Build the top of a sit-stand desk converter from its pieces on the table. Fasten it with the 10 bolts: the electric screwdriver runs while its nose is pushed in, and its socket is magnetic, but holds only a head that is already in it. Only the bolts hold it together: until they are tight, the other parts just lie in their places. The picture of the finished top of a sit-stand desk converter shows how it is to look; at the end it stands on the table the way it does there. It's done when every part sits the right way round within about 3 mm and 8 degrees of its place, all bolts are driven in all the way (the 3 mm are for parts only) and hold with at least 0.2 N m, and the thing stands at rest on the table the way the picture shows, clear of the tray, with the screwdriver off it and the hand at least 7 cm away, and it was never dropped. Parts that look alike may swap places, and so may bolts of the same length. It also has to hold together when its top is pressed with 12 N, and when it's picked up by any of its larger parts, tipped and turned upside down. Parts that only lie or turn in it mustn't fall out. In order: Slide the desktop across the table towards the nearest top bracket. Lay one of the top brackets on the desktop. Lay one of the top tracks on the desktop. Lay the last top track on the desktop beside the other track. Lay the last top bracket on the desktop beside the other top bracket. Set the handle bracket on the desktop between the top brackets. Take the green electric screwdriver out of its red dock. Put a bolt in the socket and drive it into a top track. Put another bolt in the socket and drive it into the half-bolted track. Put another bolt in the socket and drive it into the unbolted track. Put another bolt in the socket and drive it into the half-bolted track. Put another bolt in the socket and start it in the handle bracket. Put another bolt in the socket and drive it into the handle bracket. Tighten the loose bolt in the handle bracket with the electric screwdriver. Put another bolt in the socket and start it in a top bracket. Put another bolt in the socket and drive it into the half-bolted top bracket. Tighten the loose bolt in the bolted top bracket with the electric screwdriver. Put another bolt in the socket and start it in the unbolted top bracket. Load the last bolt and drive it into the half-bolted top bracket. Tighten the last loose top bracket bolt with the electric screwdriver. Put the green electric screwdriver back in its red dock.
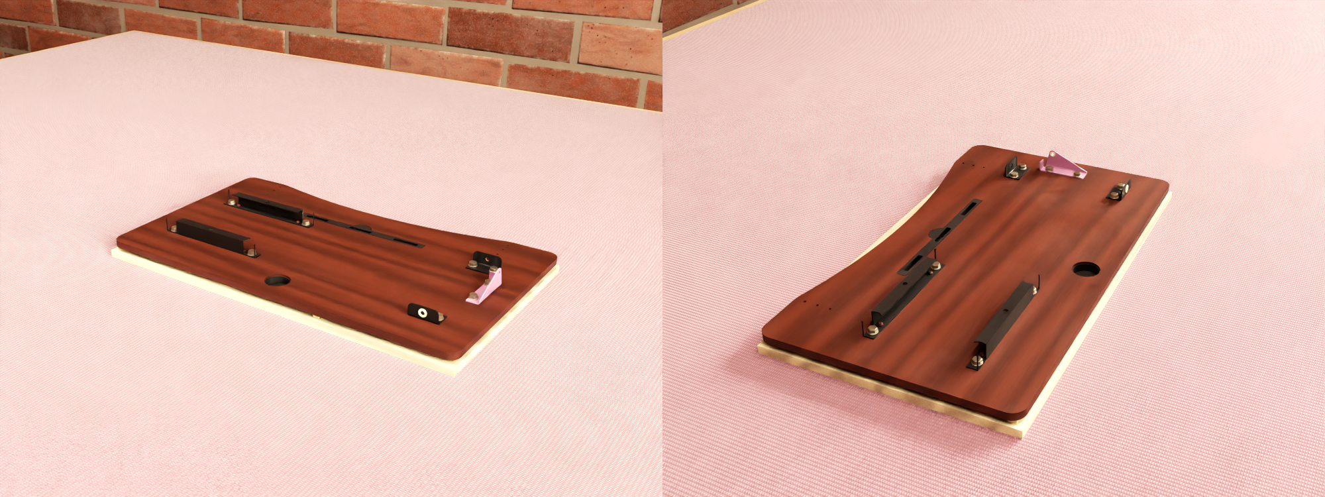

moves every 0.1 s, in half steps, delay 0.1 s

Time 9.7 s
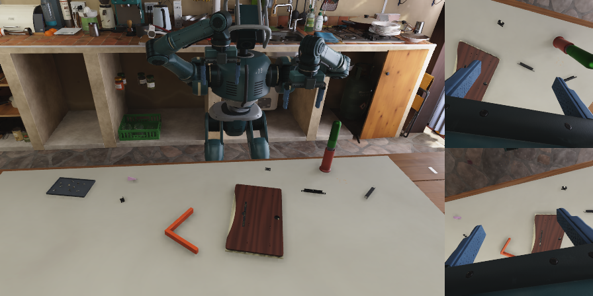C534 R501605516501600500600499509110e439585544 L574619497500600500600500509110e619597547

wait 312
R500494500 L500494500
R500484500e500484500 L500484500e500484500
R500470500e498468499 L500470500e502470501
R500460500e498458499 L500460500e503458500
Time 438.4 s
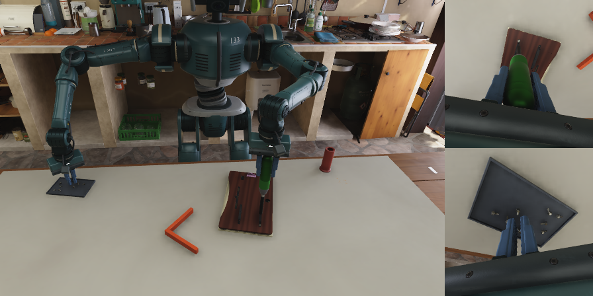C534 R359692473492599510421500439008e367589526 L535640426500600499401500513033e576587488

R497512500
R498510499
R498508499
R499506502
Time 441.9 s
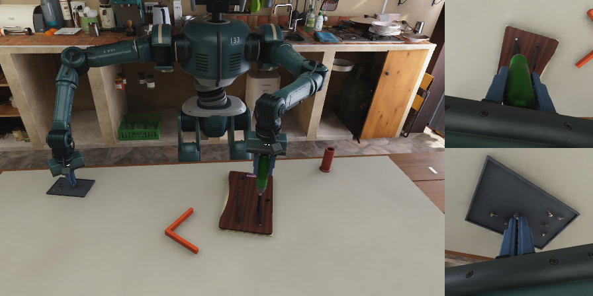C534 R359692474492599510421500439002e367589526 L532640428500600499401500512033e576587488

R567474492500482476500 L419472550
R594492489500476466500 L416474551
R608498487498474462500 L416476551
R608496487495474459500 L416476551
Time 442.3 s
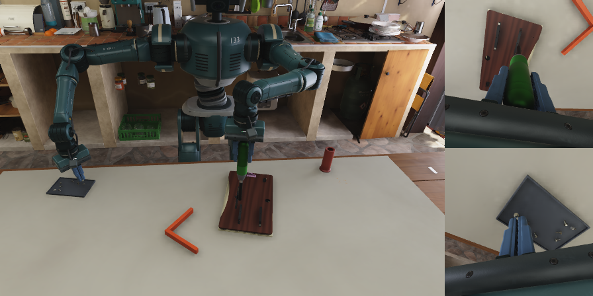C534 R373686472507599510430512430002e366588528 L516635438500600499401500512033e572585487

R608496487493474458500 L417472553
R607498489492474460500 L417470556502500501500
R607500489491476461500e512508474 L419470555
R608498487489476460500 L421470551
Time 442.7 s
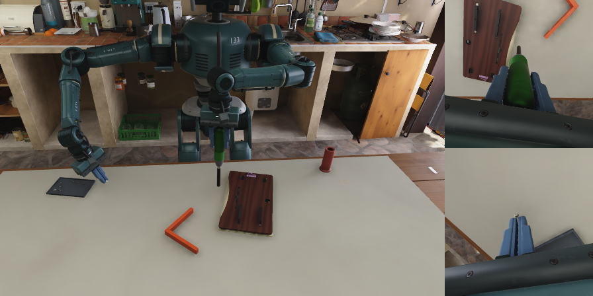C534 R399686469537593509453527416002e368591523 L496629451500600500401500512033e560582485

R607494486485476459500 L421474551500500500500
R605494487485478459500 L422484550
R605494487482478460500 L440508538
R605496487481480462500 L462534522
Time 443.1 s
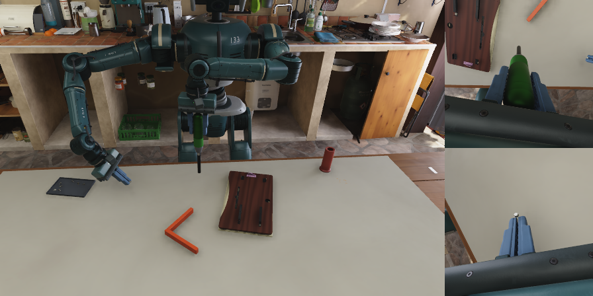C534 R419685466558581509474529408002e370594518 L481625460500600500401500512033e551579485

R605496487479482460500 L484542508
R605496487479482460500e527540470 L494532501
R604494489477484461500 L500516500
R601492489477486461500
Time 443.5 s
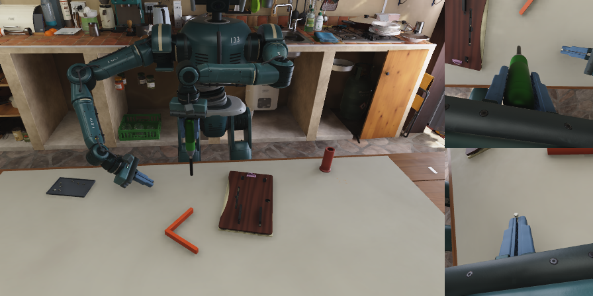C534 R444684463579560508498517401002e377604511 L475633463500600500401500512033e547584485

R596490490479488465500
R592490495481492472500
R582494500487496483500
R566500504496498492500
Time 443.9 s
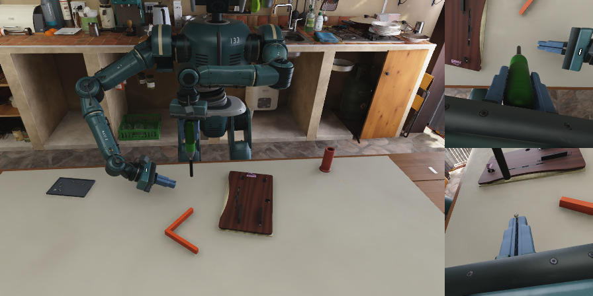C534 R465682462591541507507501400002e383614507 L475633463500600500401500512033e547584485

R549500504e519506484
R533500502500500500500
R517498500
hold
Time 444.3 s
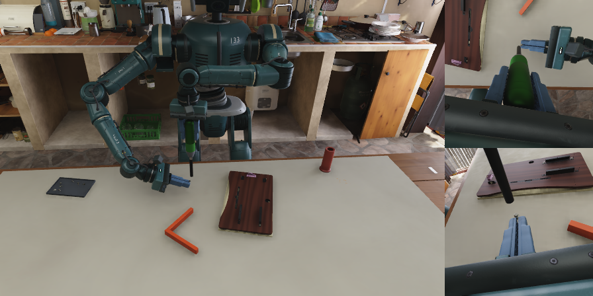C534 R474682462592540507508500400002e386615505 L475633463500600500401500512033e547584485

hold
R500500500
hold
hold
L500498500
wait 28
L498500499
L498504499
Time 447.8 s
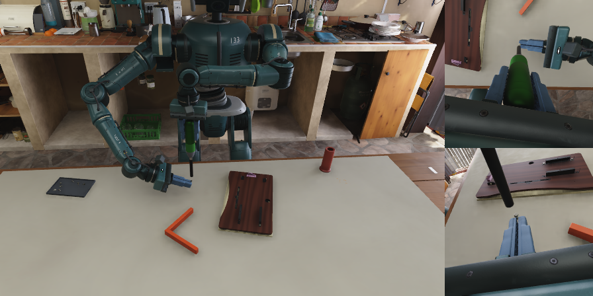C534 R475682462591540507508500400002e387615505 L476633463500600500401500512033e547584485

L497508498
L498508496
L500508497
L498510499
